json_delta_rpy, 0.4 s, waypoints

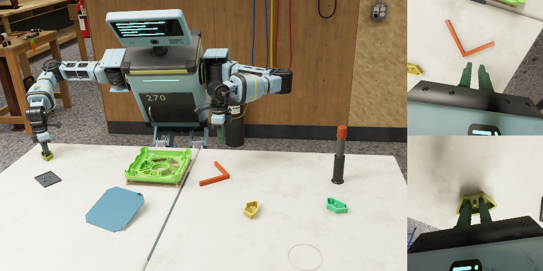R 331 -557 21, 0 0 -100, 73 68 0, 17. L 439 299 158, -1 1 -100, -100 6 1, 16. Base. Camera 1893 494 868, -89 -16 -42, -15 99 -7

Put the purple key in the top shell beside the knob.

{"right": {"position": {"x": 0.0, "y": 0.2, "z": -0.2}, "rotation": {"roll": -0.3, "pitch": 0.0, "yaw": 0.0}, "grip": 0.00}, "left": {"position": {"x": 0.3, "y": -0.2, "z": -0.1}}, "base": {"forward": -0.1, "left": -0.2, "turn_left": 0.0}}
